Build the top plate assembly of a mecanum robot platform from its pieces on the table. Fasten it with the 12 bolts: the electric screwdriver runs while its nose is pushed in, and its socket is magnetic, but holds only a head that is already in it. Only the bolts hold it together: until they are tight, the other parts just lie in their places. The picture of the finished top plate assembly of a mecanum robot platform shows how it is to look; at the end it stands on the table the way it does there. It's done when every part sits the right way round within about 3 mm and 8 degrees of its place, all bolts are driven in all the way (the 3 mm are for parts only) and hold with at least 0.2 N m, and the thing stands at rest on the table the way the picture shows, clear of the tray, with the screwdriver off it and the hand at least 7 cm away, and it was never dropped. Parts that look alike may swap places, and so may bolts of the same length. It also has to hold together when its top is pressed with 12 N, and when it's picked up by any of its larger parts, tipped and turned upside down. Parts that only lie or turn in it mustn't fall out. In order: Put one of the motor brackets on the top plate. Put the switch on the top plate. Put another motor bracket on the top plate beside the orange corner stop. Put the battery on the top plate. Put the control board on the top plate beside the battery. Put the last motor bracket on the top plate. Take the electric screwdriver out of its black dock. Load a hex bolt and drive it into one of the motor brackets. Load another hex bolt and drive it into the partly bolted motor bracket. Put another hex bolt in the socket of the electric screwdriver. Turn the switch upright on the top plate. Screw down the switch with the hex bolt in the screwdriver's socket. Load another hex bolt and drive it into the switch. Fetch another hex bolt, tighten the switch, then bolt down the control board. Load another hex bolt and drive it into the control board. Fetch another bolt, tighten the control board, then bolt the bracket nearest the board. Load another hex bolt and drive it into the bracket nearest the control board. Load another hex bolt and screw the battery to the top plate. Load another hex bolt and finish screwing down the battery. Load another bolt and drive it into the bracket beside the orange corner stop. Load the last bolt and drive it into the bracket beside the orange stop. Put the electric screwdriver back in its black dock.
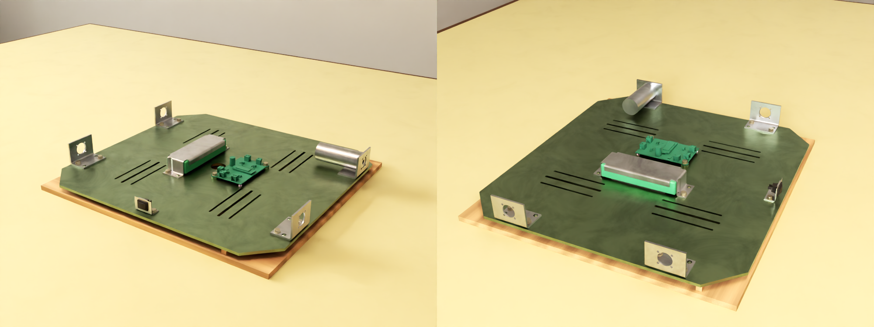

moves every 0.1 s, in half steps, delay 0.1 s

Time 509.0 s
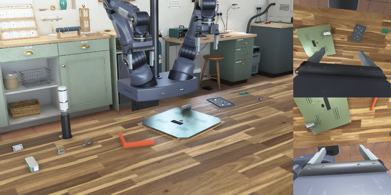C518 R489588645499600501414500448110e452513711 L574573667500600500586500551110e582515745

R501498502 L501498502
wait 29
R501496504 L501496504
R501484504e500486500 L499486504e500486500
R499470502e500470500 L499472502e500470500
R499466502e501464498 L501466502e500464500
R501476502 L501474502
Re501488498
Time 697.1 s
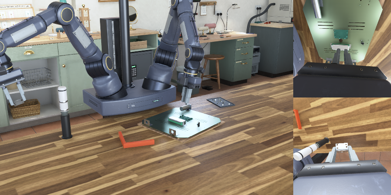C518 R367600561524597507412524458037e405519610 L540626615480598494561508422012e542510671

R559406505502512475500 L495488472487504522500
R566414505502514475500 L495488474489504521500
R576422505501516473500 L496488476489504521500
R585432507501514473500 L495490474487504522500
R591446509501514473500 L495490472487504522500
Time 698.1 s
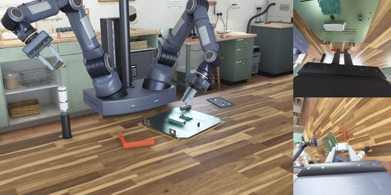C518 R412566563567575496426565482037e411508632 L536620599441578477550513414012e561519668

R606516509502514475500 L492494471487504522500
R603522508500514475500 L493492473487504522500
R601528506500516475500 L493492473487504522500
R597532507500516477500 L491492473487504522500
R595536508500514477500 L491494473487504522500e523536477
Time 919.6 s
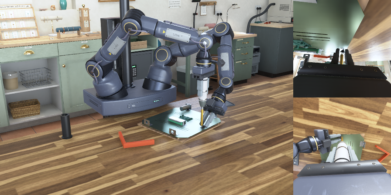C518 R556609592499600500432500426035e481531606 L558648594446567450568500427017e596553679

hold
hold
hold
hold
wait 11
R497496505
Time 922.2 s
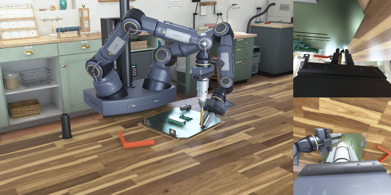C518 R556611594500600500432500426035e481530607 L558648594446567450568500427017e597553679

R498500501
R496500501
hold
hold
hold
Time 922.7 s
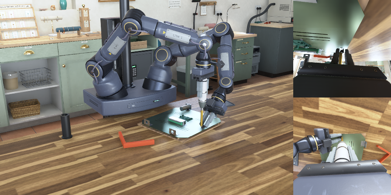C518 R556611594500600500432500426035e482530606 L558648594446567450568500427017e597553679

hold
hold
hold
hold
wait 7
R498496501
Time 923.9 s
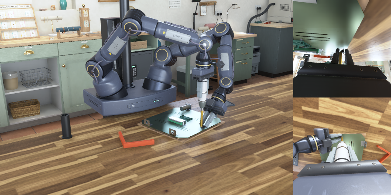C518 R556611594500600500432500426035e482531606 L558648594446567450568500427017e597553679

hold
hold
hold
hold
hold
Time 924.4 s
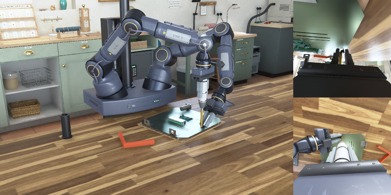C518 R556611594499600500432500426035e482531606 L558648594446567450568500427017e596553679

hold
hold
hold
hold
hold
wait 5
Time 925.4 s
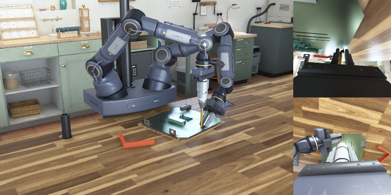C518 R556611594499600500432500426035e482531606 L558648594446567450568500427017e596553679

hold
hold
hold
hold
hold
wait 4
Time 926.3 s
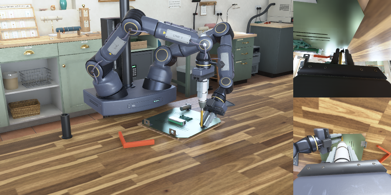C518 R556611594499600500432500426035e482531606 L558648594446567450568500427017e596553679

hold
hold
hold
hold
hold
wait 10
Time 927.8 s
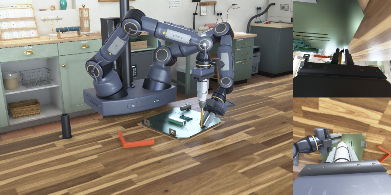C518 R556611594499600500432500426035e482531606 L558648594446567450568500427017e596553679

hold
hold
hold
hold
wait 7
R498496499
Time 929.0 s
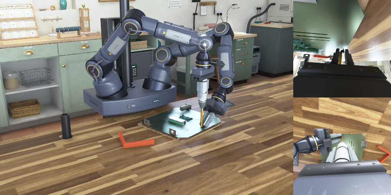C518 R556611594499600500432500426035e482531606 L558648594446567450568500427017e596553679

R499496498
hold
L498498501
R498496499
R499498498 L499498498
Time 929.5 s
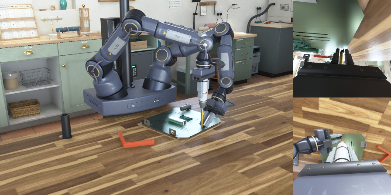C518 R557611593499600500432500426035e482531606 L558648594446567450568500427017e596553679

R499498498
hold
R498498499
hold
R499498496 L500498500
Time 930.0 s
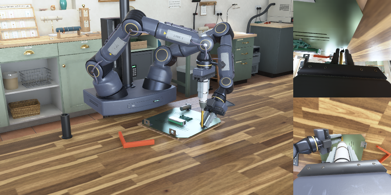C518 R557611593499600500432500426035e482531606 L559648594446567450568500427017e596553679

hold
R499496498
L498498499
hold
R497496503 L498500501
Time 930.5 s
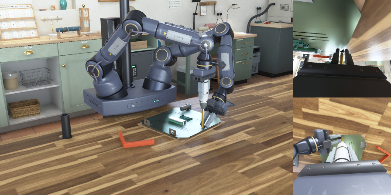C518 R557612592499600500432500426035e483532606 L559648593446567450568500427017e596553679

hold
hold
R498498501 L498498501
hold
hold
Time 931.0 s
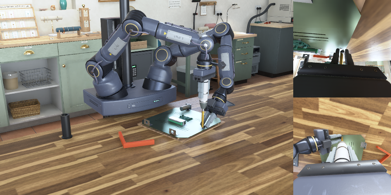C518 R557612592499600500432500426035e483532606 L559648593446567450568500427017e597553679

hold
hold
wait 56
R496496501
R496496499
R496496499
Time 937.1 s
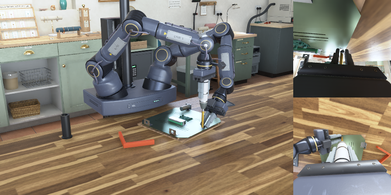C518 R557612592499600500432500426035e483532606 L559648593446567450568500427017e597553679

hold
R496498501
hold
R496498501
R498500501
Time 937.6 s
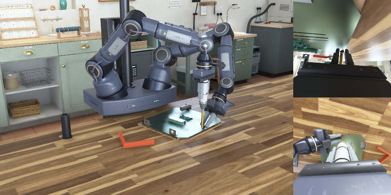C518 R557612592499600500432500426035e482532606 L559648593446567450568500427017e597553679

hold
hold
hold
L498498501
hold
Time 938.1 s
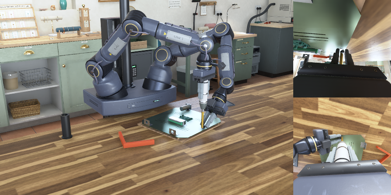C518 R557612592499600500432500426035e483532606 L559648593446567450568500427017e597553679

hold
hold
hold
hold
hold
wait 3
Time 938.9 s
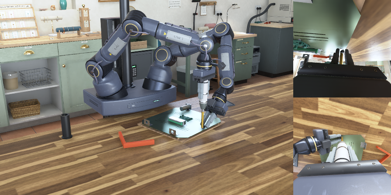C518 R557612592499600500432500426035e483532606 L559648593446567450568500427017e596553679

hold
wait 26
R499496502
hold
hold
R499496502
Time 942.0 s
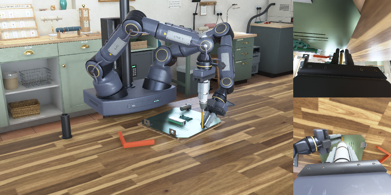C518 R557612592499600500432500426035e483532606 L559648593446567450568500427017e596553679

R499498502
hold
R496498501
hold
hold
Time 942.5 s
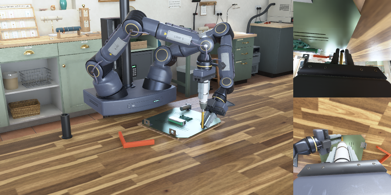C518 R557612592499600500432499426035e483532606 L559648593446567450568500427017e596553679

hold
hold
hold
hold
hold
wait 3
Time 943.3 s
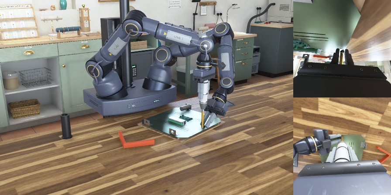C518 R557612592499600500432499426035e483532606 L559648593446567450568500427017e597553679

hold
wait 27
R498500501
hold
R496502501
R496504501
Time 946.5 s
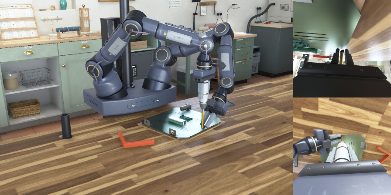C518 R557612592499600500432499426035e483532606 L559648593446567450568500427017e596553679

R496504501
R496506501
hold
R496506501
hold
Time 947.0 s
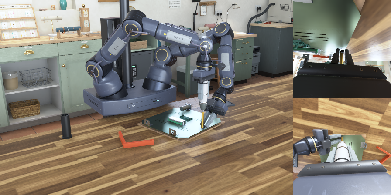C518 R557613592500600500432500426035e483532606 L559648593446567450568500427017e597553679

hold
hold
hold
hold
hold
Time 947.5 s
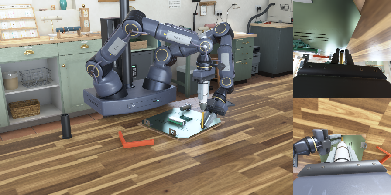C518 R557613592500600500432500426035e483532606 L559648593446567450568500427017e597553679

hold
R498504499
hold
R496504501
R496504501
